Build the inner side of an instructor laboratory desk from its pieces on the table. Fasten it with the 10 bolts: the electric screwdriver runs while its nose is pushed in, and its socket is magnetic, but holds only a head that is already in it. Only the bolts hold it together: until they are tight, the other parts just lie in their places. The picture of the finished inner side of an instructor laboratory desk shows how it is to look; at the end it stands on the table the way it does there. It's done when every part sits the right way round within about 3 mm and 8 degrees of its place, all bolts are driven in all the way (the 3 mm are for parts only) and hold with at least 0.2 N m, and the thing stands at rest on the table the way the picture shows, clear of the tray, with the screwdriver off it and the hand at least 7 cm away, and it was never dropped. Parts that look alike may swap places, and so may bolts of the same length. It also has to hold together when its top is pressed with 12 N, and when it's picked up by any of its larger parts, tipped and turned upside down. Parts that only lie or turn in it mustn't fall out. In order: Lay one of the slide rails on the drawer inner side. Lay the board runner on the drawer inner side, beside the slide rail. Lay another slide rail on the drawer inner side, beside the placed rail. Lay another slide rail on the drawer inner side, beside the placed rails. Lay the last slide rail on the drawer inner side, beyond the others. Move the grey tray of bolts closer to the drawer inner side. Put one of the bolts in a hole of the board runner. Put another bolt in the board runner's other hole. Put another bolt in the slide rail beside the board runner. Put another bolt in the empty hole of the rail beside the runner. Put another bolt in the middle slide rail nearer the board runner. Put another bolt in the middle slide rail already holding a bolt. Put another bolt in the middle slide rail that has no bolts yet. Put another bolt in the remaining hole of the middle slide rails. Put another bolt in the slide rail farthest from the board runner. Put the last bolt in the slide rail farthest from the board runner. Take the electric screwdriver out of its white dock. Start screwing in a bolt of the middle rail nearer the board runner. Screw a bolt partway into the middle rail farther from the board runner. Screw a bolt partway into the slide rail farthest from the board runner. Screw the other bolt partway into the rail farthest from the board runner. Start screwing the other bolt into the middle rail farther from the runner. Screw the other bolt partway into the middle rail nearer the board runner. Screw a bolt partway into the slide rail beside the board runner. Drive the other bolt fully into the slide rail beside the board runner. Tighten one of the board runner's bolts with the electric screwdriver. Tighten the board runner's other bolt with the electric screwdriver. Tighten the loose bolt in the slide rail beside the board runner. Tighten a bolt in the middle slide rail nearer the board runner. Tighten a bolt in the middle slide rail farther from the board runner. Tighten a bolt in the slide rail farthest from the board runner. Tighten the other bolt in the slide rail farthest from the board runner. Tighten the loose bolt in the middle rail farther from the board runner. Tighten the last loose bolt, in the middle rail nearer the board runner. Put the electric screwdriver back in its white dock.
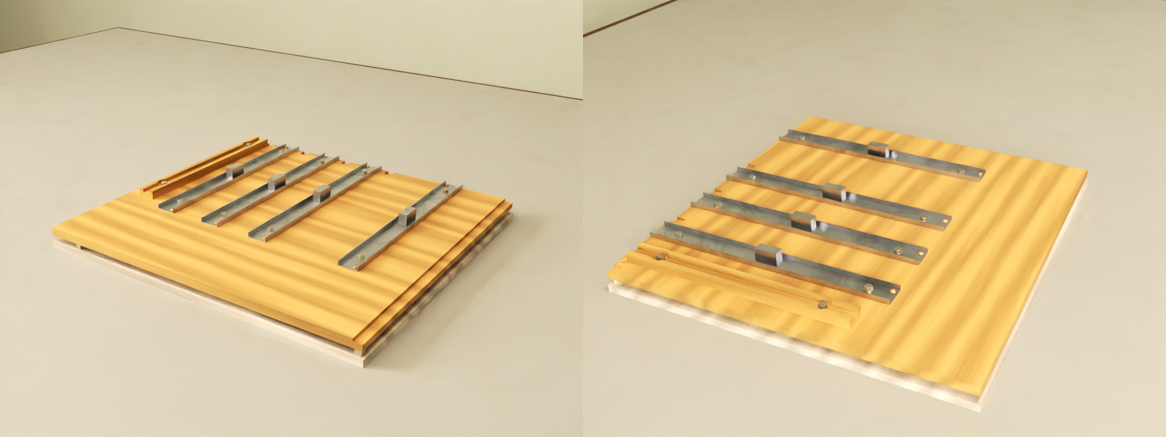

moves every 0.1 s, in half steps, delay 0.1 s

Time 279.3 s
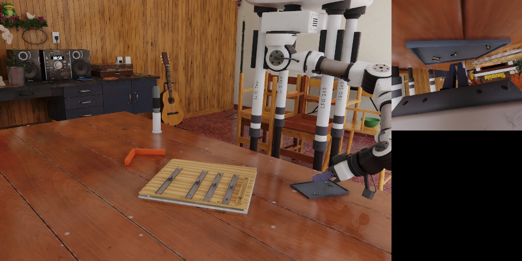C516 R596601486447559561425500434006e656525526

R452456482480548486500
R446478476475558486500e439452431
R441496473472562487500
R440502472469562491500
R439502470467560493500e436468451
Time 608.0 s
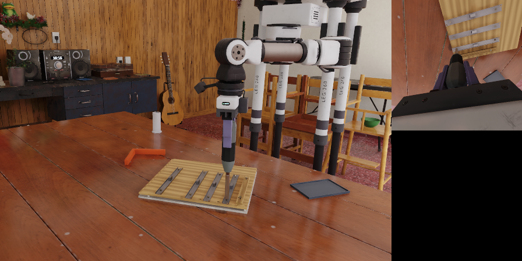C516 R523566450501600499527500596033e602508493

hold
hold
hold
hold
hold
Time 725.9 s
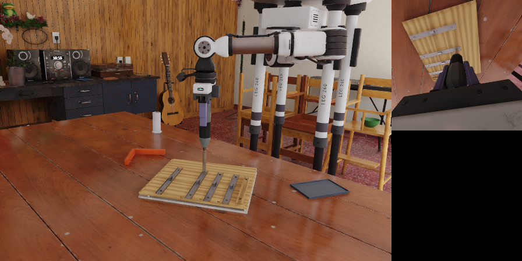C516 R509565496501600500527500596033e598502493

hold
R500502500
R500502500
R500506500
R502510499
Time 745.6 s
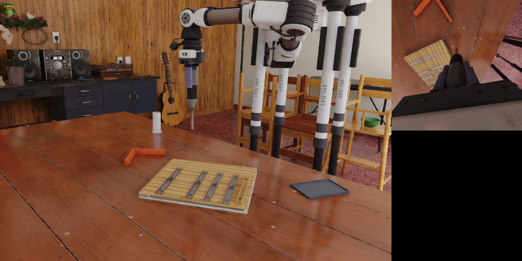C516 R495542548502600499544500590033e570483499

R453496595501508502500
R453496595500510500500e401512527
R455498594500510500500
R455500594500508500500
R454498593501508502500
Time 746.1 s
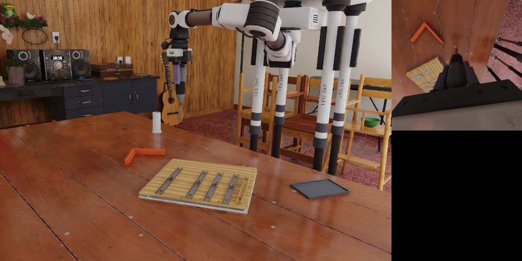C516 R484542573502600499551500586033e545484508

R453496595501510502500
R453496595500510500500
R455498594500508500500e421496567
R454498593501508502500
R454496593501510502500
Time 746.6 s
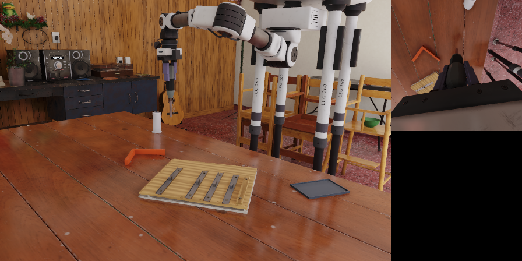C516 R472542598501600499558500582033e523484525

R455498594500510500500e436502578
R454498593500510500500
R455494590501508502500
R456494587501508502500e453504584
R460496580501508502500
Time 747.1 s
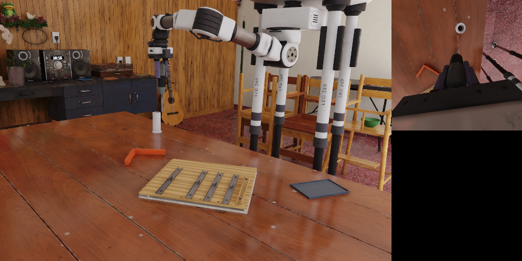C516 R460541622501600499564500577033e508486547

R465496571500508500500
R472498556500506500500e477502558
R480498542
R488496524501502502500
hold
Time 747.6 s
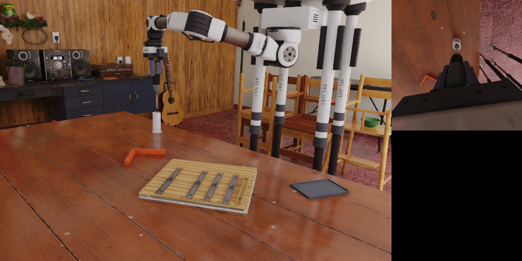C516 R454541636501600499568500573033e502487561

R500498500
hold
hold
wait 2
R500498500
R500514500
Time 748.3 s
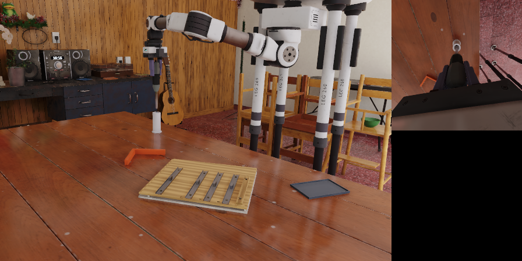C516 R454541636501600499568500573033e502487561

R500534500
R500546500
R500544500e496518500
R500546500
R500546500
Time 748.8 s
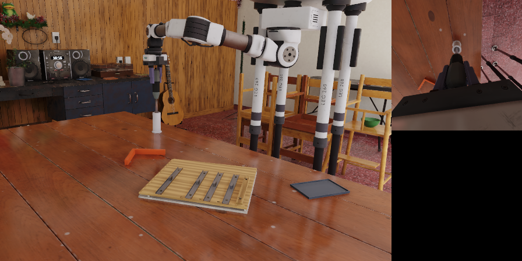C516 R454551636501600499568500573033e501492560

R500548500
R500548500e496520500
R500548500
R501544502
R502538499
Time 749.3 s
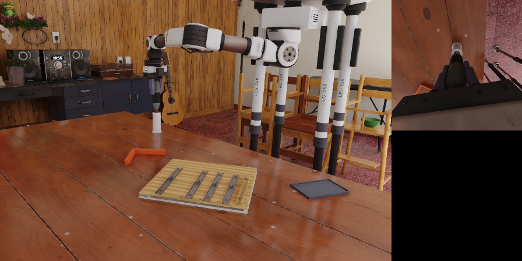C516 R454566636501600499568500573033e500499560

R503526501
R500512500
R500502500
hold
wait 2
R502500499500500500522
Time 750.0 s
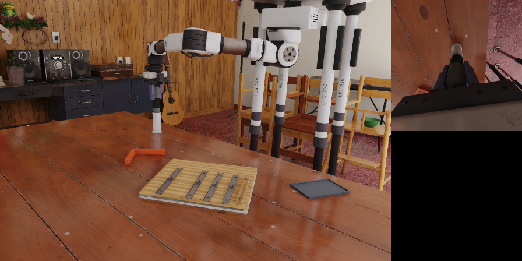C516 R454570636501600499568500573033e500501560

hold
hold
hold
hold
hold
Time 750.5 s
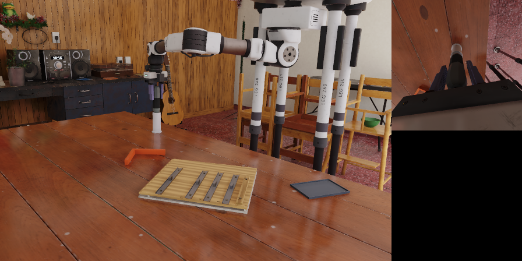C516 R454570636501600499568500573055e500502559

R498498501
R498482501e501484504
R500458500
R500432500
R500418500
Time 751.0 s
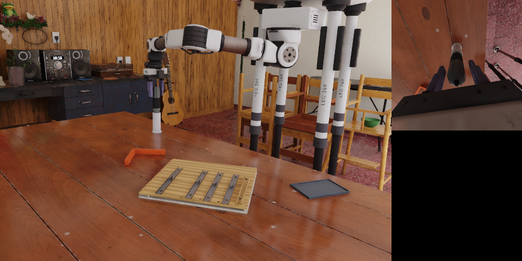C516 R454562636501600499568500573055e501497560

R498416501501500502500e509456501
R498424501
R500436500
R501452502
R500474500
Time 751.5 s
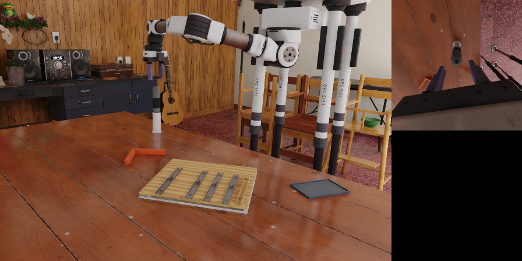C516 R454544636500600500568500573055e502489560

R500490500
hold
hold
hold
hold
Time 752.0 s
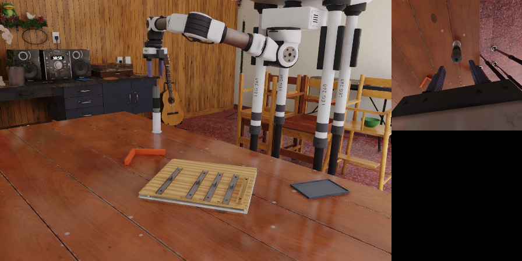C516 R454542636500600500568500573055e502488560

hold
hold
hold
hold
hold
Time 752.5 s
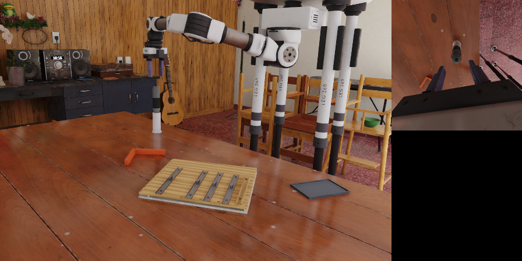C516 R454542636500600500568500573055e502488560

done
